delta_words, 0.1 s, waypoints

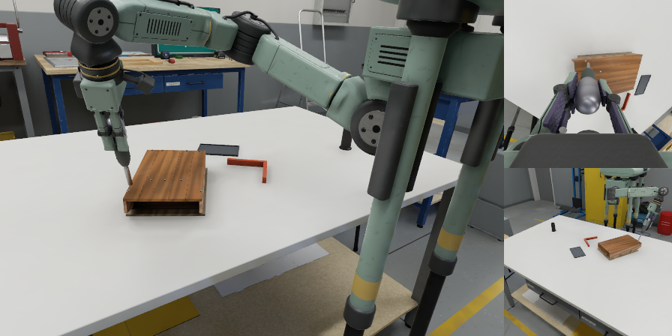R -257 236 670, -5 91 40, -7 -41 91, 33. Base. Camera 460, 2 40 92, 100 -5 0

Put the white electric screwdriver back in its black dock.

R right 57 up 17 away 55 tipnear 1 close 18 B500500500
